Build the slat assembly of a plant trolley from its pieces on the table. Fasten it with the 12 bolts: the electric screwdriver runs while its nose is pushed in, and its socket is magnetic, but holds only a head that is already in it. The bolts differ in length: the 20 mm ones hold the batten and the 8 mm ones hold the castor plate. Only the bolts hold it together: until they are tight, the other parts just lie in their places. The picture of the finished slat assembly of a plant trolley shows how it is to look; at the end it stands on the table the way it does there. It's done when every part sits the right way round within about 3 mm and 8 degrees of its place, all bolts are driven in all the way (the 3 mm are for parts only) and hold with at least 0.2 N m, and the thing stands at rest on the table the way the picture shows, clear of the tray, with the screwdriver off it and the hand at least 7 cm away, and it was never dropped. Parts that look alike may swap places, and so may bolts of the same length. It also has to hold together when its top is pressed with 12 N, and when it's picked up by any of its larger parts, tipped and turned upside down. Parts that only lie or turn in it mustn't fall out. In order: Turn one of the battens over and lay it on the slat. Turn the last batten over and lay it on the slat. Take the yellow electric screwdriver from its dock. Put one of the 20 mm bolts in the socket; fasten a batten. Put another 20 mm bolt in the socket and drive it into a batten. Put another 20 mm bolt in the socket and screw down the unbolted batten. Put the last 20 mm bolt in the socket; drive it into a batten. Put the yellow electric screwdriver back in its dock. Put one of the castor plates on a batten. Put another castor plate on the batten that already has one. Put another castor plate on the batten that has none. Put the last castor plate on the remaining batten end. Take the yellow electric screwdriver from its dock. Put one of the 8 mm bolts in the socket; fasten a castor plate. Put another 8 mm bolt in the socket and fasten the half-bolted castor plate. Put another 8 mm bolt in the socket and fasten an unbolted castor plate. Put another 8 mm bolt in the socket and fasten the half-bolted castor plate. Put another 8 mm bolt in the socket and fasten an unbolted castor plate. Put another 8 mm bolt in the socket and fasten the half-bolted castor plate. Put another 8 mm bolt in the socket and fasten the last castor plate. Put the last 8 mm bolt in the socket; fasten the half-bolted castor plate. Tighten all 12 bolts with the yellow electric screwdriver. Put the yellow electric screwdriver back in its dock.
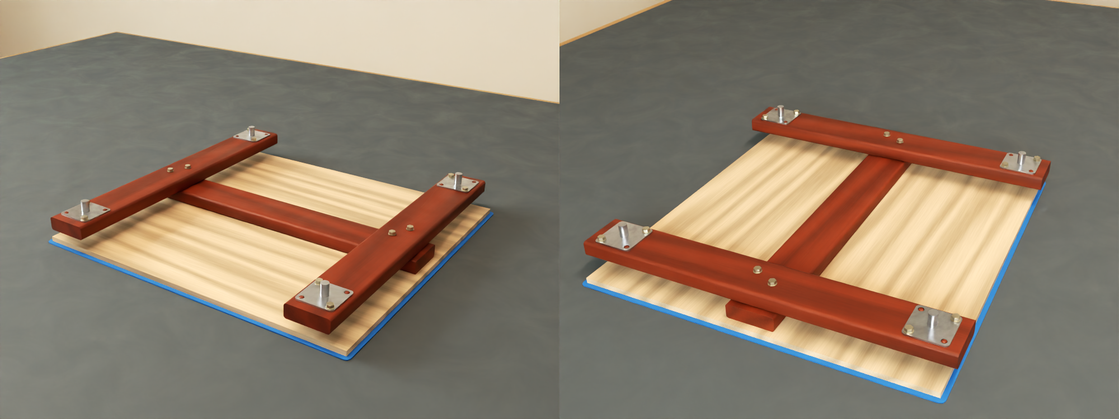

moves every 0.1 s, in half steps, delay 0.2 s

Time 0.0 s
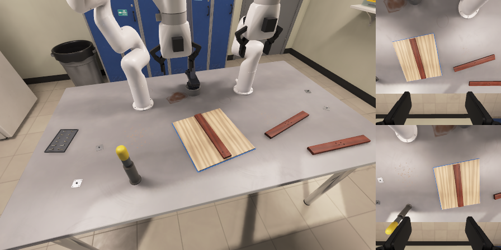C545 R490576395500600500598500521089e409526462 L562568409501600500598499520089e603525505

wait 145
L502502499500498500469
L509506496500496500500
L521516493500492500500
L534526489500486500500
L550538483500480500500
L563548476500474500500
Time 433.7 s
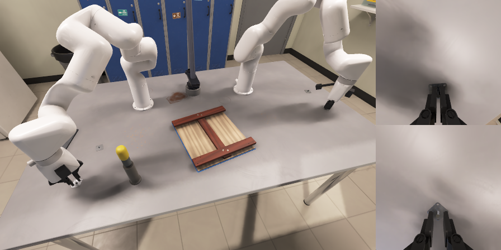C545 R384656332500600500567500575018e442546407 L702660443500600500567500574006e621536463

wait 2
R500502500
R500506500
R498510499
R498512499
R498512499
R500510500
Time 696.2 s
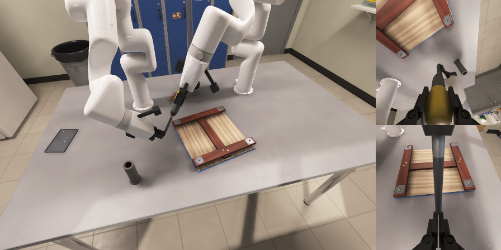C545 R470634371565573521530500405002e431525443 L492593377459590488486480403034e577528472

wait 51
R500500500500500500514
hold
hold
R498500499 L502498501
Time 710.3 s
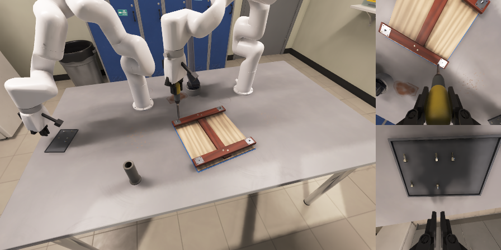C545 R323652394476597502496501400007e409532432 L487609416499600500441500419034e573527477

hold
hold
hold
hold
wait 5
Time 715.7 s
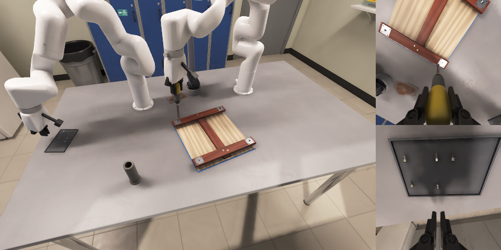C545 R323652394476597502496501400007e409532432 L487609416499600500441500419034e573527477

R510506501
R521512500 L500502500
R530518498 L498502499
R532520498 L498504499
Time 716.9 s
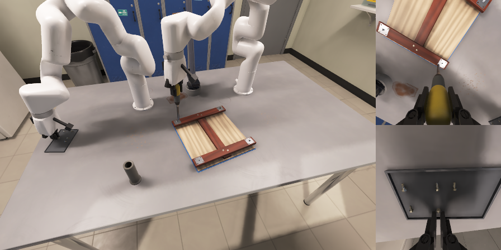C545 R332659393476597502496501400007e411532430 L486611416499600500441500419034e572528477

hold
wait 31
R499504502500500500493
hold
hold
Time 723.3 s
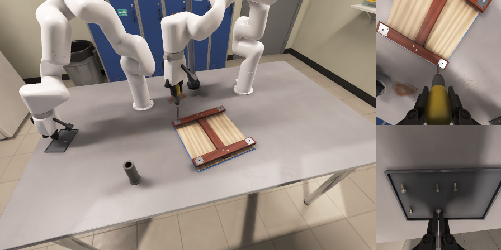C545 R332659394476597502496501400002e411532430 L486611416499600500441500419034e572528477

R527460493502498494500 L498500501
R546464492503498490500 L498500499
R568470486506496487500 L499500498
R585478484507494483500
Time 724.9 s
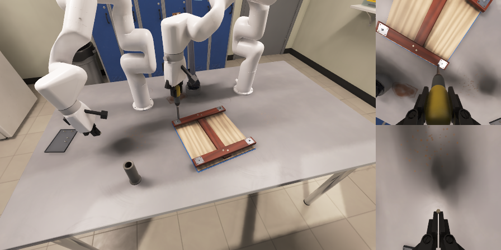C545 R397641382516598511514508401002e425523456 L486612416500600500441500419034e572528476

R607490482502492478500 L501512502
R608490478502494478500 L501512502
R608492478502494478500
R609490480500494477500
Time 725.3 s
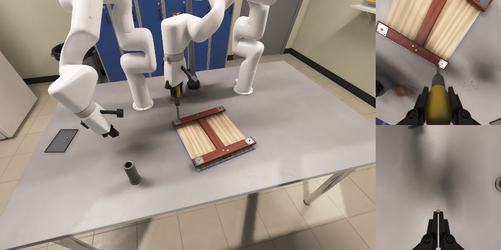C545 R420639378530594513520507402002e426523455 L486612416499600500441500419034e572528476

R607488480500494479500
R603488479500494479500
R598488481500494479500
R589486485498496483500 L502512501
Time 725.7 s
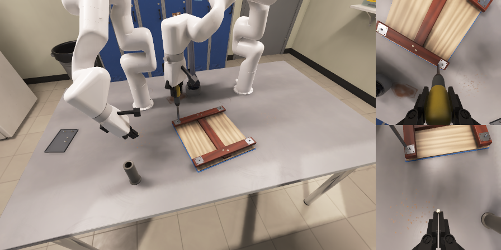C545 R443637374543589516526505403002e428523452 L486613416499600500441500419034e572528476

R581490491499498487500
R561492496498500491500
R546494500500498494500 L502512501
R529496502
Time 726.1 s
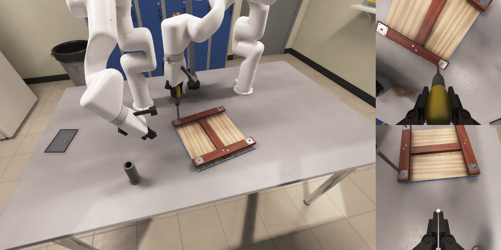C545 R463634371553583517529501404002e431524448 L486613416499600500441500419034e572528476

R518498503
R508500502 L502512501
hold
R500500500
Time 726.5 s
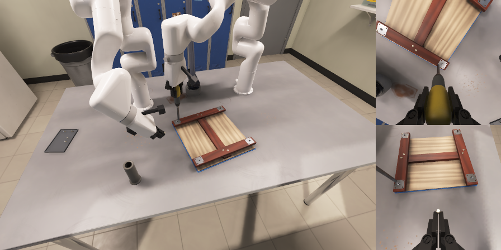C545 R470633371555582518530500405002e431524448 L486613416499600500441500419034e572528476

hold
L501512502
hold
hold
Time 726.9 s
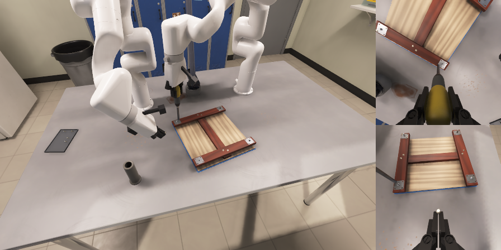C545 R470633371555582518530500405002e432524448 L486613416499600500441500419034e572528476

hold
hold
hold
hold
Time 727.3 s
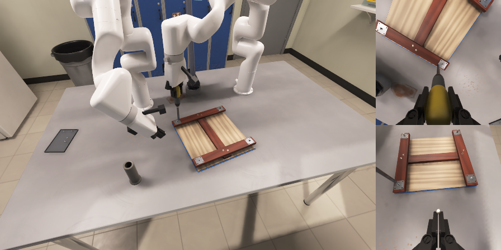C545 R470633371555582518530500405002e431524448 L486613416499600500442499419034e572528476

hold
hold
hold
hold
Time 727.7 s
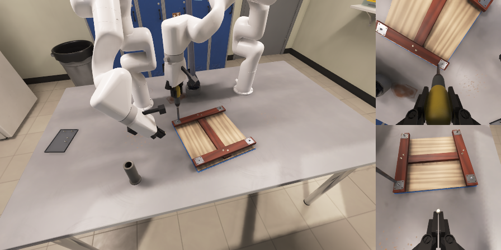C545 R470633371555582518530500405002e431524448 L486613416499600500441499419034e572528476

hold
hold
hold
hold
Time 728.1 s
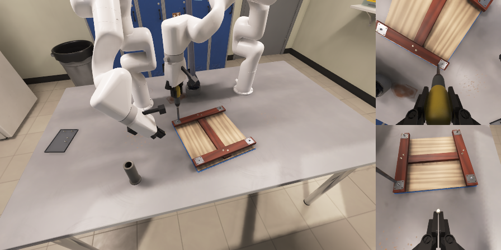C545 R470633371555582518530500405002e431524448 L486613416499600500441499419034e572528476

hold
hold
hold
hold
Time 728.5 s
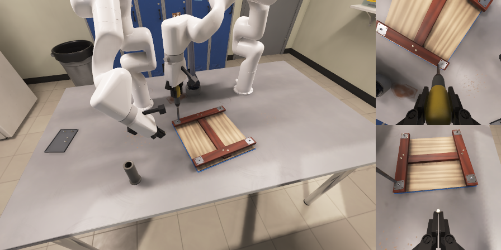C545 R470633371555582518530500405002e431524448 L486613416499600500441499419034e572528476

hold
hold
hold
hold
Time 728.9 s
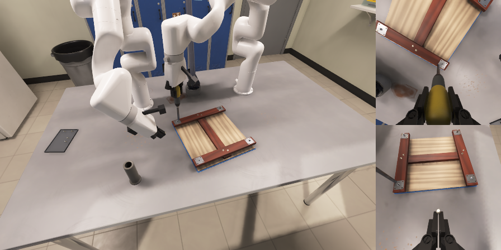C545 R470633371555582518530500405002e431524448 L486613416499600500441499419034e572528476

hold
hold
hold
hold
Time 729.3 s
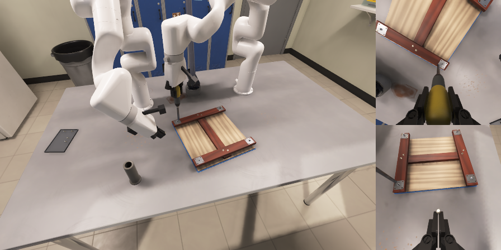C545 R470633371555582518530500405002e431524448 L486613416499600500441499419034e572528476

hold
hold
hold
hold
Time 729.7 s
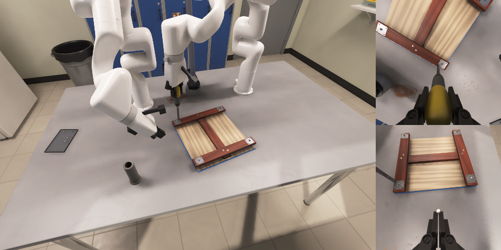C545 R470633371555582518530500405002e431524448 L486613416499600500441499419034e572528476

hold
hold
hold
hold
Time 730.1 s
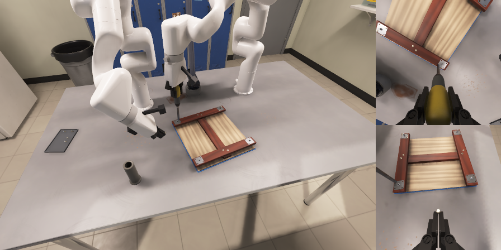C545 R470633371555582518530500405002e431524448 L486613416499600500441499419034e572528476

hold
hold
hold
hold
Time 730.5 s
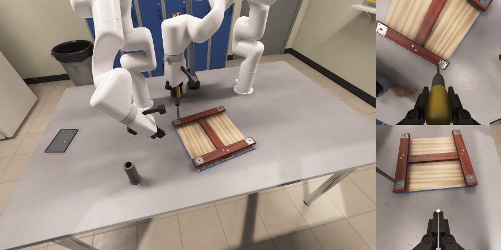C545 R470633371555582518530500405002e431524448 L486613416499600500441499419034e572528476

hold
hold
hold
hold
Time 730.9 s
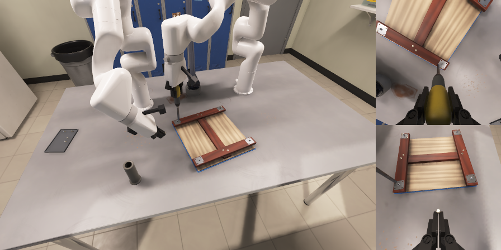C545 R470633371555582518530500405002e431524448 L486613416499600500441499419034e572528476

hold
hold
hold
hold
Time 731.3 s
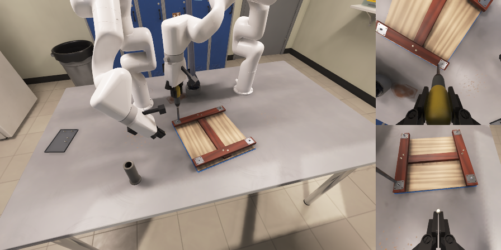C545 R470633371555582518530500405002e431524448 L486613416499600500441499419034e572528476

hold
hold
hold
hold
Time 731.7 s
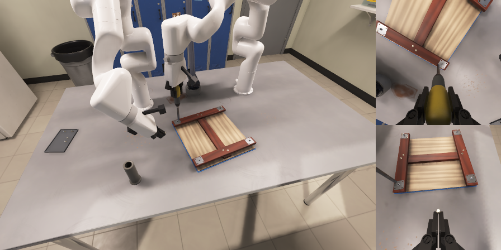C545 R470633371555582518530500405002e431524448 L486613416499600500441499419034e572528476

hold
hold
hold
hold
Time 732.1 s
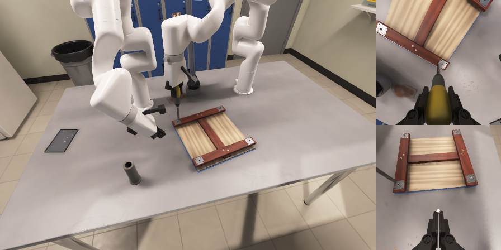C545 R470633371555582518530500405002e431524448 L486613416499600500441499419034e572528476

hold
hold
hold
L502510501
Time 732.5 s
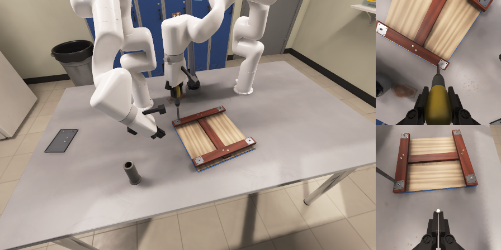C545 R470633371555582518530500405002e431524448 L486613416499600500441499419034e572528476

hold
L502506501
L502502501
L500494500
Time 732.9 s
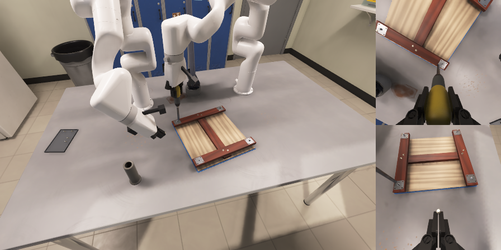C545 R470633371555582518530500405002e431524448 L486613416499600500441500419034e572528476

L500484500
L500470500
L499454498500502500500
L499452487497508503500
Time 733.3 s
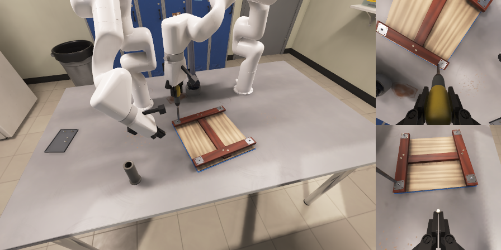C545 R470633371555582518530500405002e431524448 L487612416499600500441499419034e572528477

L503454476496514507500
L509450461495522511500
L512452449492532514500
L516462442489538518500
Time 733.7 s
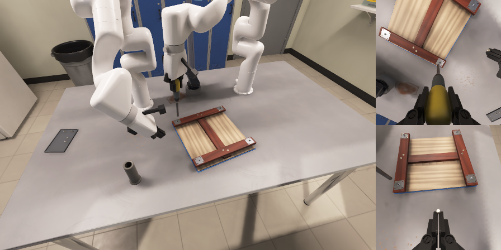C545 R470633371555582518530500405002e431524448 L487603414497600498436497423034e574527478

L518464434486542521500
L520464429484544520500
L517468430482546520500
L515470431480544519500
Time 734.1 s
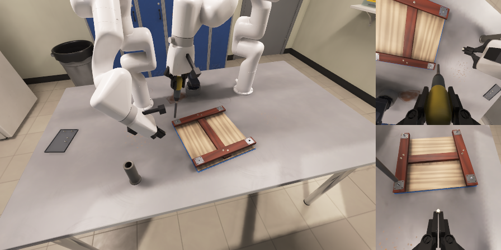C545 R470633371555582518530500405002e431524448 L490594401483598493419482444034e578526479

L516472436481538518500
L511484445482530514500
L505498458485524510500
L500510471490516508500
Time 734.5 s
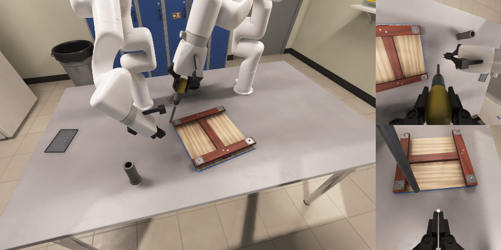C545 R470633371555582518530500405002e431524448 L494587386467594488409465476034e580526477

L497518482495508505500
L492522492498504501500
L490522497
L492516498
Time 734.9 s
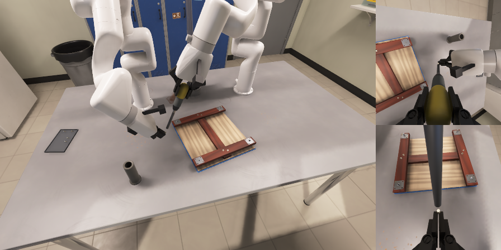C545 R470633371555582518530500405002e431524448 L494589379460591486409459491034e579527475

L496510501
L496504499
hold
L498500499
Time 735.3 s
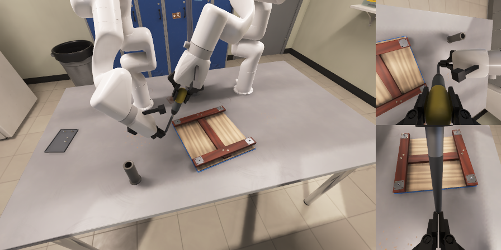C545 R470633371555582518530500405002e431524448 L493593379460591486409459491034e578527473

hold
hold
hold
hold
R500498500
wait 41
L500500500501492502500
L500500500507478504500
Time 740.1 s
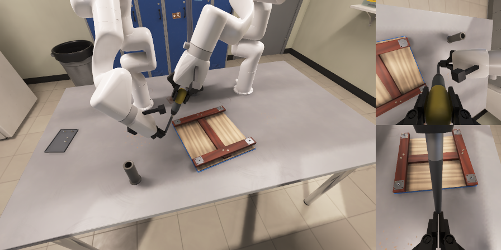C545 R470633371555582518530500405002e431524448 L492593379460591486409459491034e578527473

L498500499517462507500
L498500499523448508500
L498500499526438509500
L498500499526436509500
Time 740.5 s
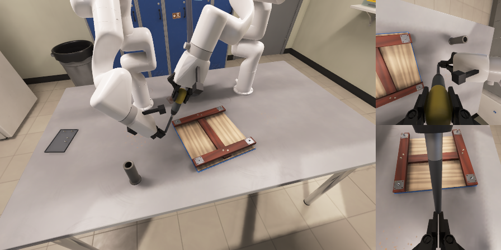C545 R470633371555582518530500405002e431524448 L492593379460591486413458475034e578527473

L501500498528436512500
L502502501528436512500
L500498500528436510500
L498498499526436509500
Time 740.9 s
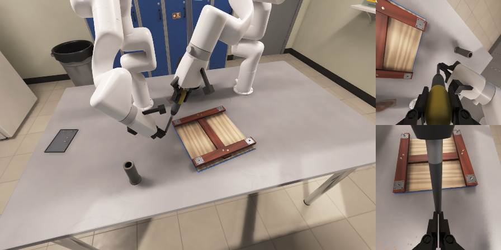C545 R470633371555582518530500405002e431524448 L492594379460591485439462430034e578527473

L500500500523446508500
L500500500515466506500
L500500500508484502500
L498500499500498500500
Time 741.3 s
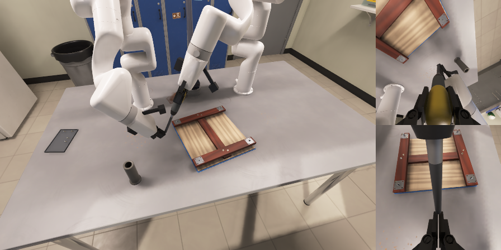C545 R470633371555582518530500405002e431524448 L492593379460591485480476405034e578527474

L500500500498504499500
L500500500
hold
hold
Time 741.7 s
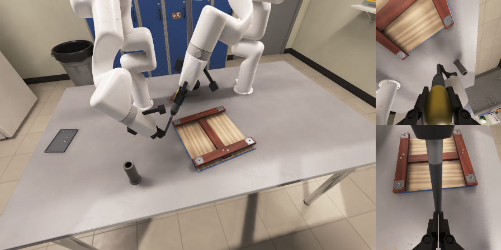C545 R470633371555582518530500405002e431524448 L492594379461591485486478404034e577527474

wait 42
R500500500500500500514
hold
R500500500500500500505
R498500499 L501494498
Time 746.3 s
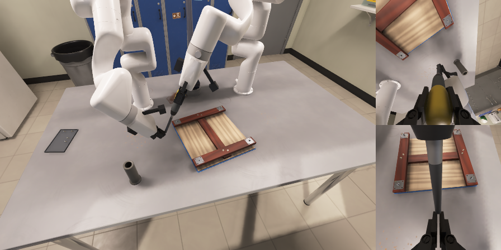C545 R470633371555582518530500405010e432524448 L492594379461591485485478404034e577527474

R492502498 L502492501
R483504495502504501500 L503490505499502498500
R474504495504506501500 L501490511499504496500
R463506498507514504500 L495494526501510490500
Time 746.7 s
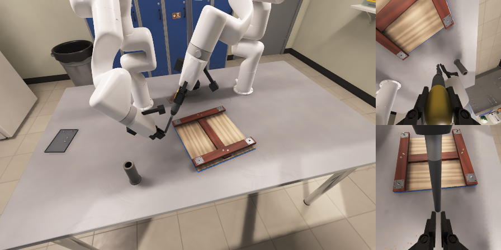C545 R469634371555582518530500405007e431524448 L492593379461591485485478404034e577527474

R454508500513522506500 L489500540500516484500
R441510503520532510500 L481510561501524473500
R436508505525542513500 L475520576503530468500e476504506
R435508511527548516500 L472528579505532466500
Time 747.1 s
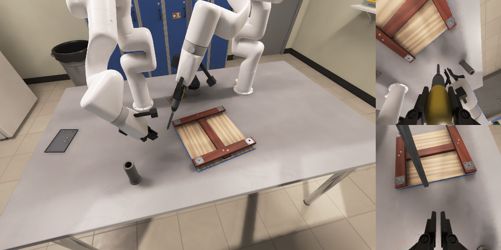C545 R460635370554582517517509402008e431524447 L491593386469594489474480406034e577527475

R428508511529552516500 L475534576505532468500
R430508512529552516500 L481538561505528472500
R430506514529554516500 L482538549506522479500
R434506515527554516500 L490534528506512487500
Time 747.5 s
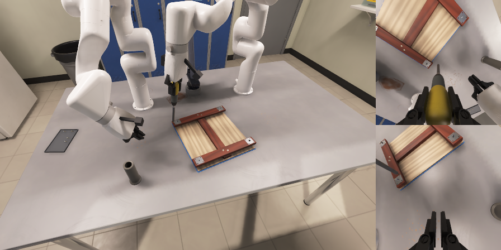C545 R446637372551585515479529407008e429524449 L485600402491600496449492414034e572528475

R434508513527554514500 L491528516504506495500
R436508514525554513500 L499522504
R432508512525556515500 L501518502
R434508513525554515500 L500510500
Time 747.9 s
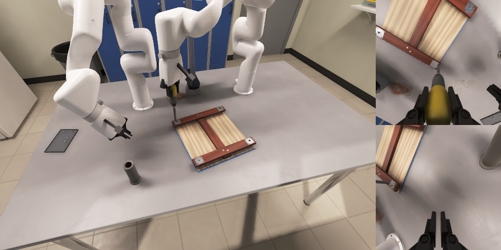C545 R431638375547587513441542431008e427523451 L483607408499600500442499419034e567530473

R432510512525556513500
R431508510523558513500
R429506509523558513500
R431506510522554512500
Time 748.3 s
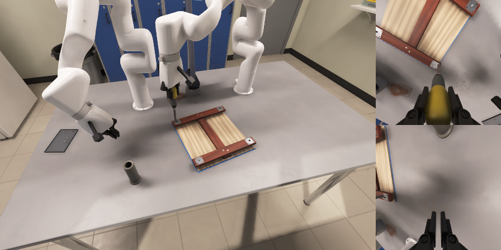C545 R417640378543590510415544471008e426523452 L483609408499600500442500419034e567530473

R428508511522556512500
R428508511521558514500
R430508512520558512500
R430510514520560512500
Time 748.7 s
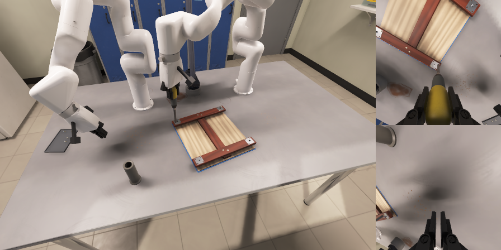C545 R401642380538592508408537517008e424524450 L483609408499600500442499419034e567530473

R432508512518558511500
R430508512518558511500
R434510513518558509500
R433508511518560511500
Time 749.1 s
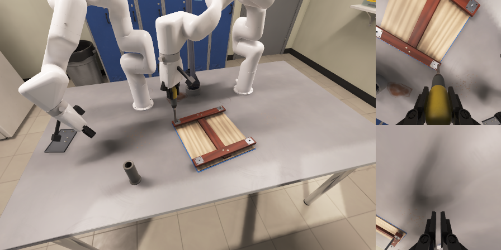C545 R386644382533594505424524560008e422525447 L483609408499600500442499419034e567530473

R434506513516558511500
R433506511514558510500
R434508513512558508500
R446510508511548507500
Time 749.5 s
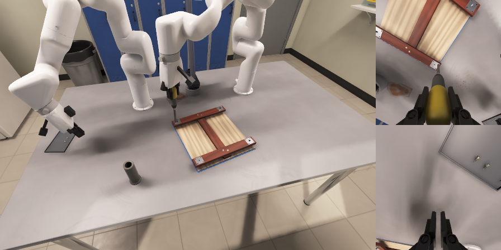C545 R371645385528596503457510590008e420526442 L483609408499600500442499419034e567530473

R454516508509538507500e493512467
R470520504505526504500
R481520503503516503500
R492516500501506502500
